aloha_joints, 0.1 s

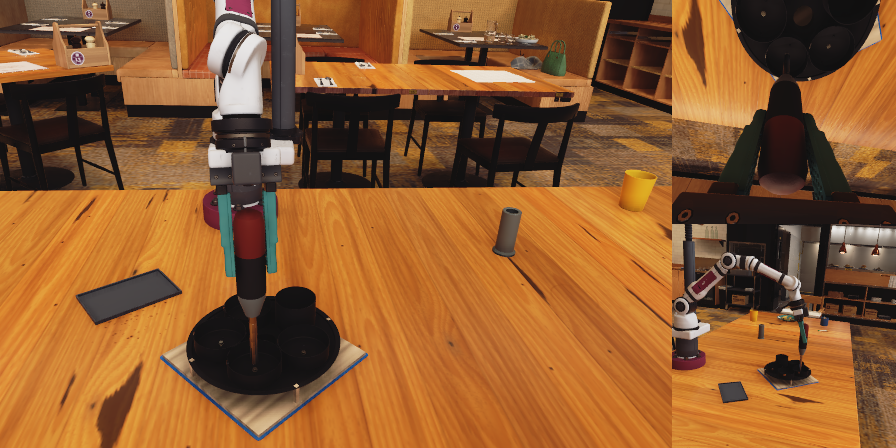R joints -4 39 71 -15 60 -19, 560 39 200, 31 4 -95, -11 99 1, 37. Camera 1101 59 519, -89 13 -44, 13 99 4
[-0.061, 0.689, 1.247, -0.258, 1.045, -0.340, 0.46]

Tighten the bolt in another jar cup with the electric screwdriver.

[-0.053, 0.652, 1.244, -0.269, 1.093, -0.364, 0.34]
